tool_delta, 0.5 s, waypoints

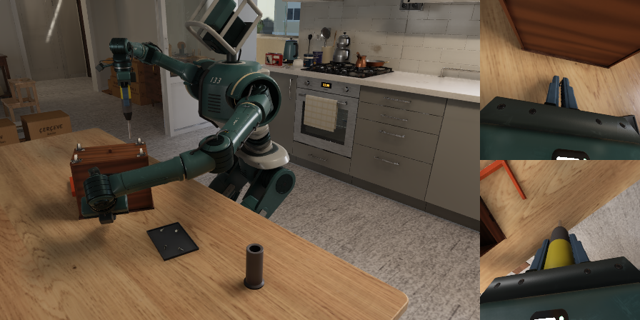R -447 321 1395, -1 100 0, -30 0 96, 37. L -369 538 889, -19 73 66, 96 0 28, 6. Base. Camera 577, 0 38 93, 100 -1 0

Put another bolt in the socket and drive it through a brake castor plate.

R500500499500500500464 L448619427489500512499 B500500500
